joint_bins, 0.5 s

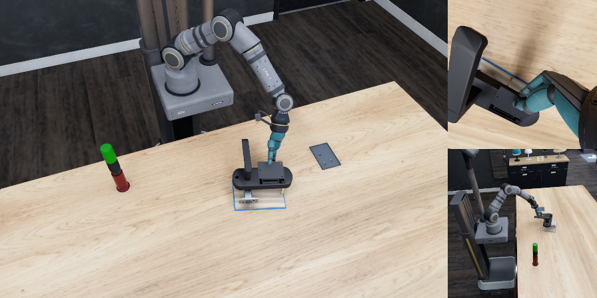R joints -46 43 -12 92 -43 39 -75, 544 176 845, 80 -52 -28, -20 20 -96, 0, tips 13 31 104, 14 45 105, 6 38 53. Torso joints 503. Base. Camera 1124 -217 1789, -58 22 -79, 35 94 0

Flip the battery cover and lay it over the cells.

128 128 128 128 128 128 128 37 128 122 128 127 135 128 128 127 133 128 128 128 128
